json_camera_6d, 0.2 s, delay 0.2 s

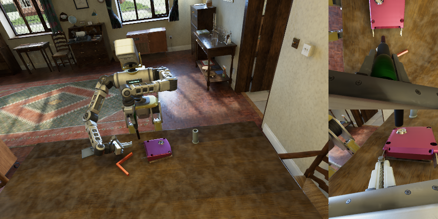R -237 241 1263, 77 -3 63, 59 39 -71, 5. L -188 65 1139, 13 81 57, 1 57 -82, 34. Base. Camera 987, -11 -82 -57
{"right": {"position": [-0.237, 0.241, 1.263], "rotation": [0.221, -0.922, -0.317, 0.594, 0.385, -0.707], "gripper": 0.005}, "left": {"position": [-0.188, 0.065, 1.139], "rotation": [0.991, -0.113, -0.068, 0.009, 0.573, -0.819], "gripper": 0.034}, "base": [0.000, 0.000, 0.000]}

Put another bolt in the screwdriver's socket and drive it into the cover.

{"right": {"position": [-0.179, 0.227, 1.247], "rotation": [0.066, -0.882, -0.467, 0.568, 0.418, -0.709], "gripper": 0.000}, "left": {"position": [-0.188, 0.064, 1.139], "rotation": [0.991, -0.113, -0.068, 0.009, 0.573, -0.819], "gripper": 0.000}, "base": [0.000, 0.000, 0.000]}
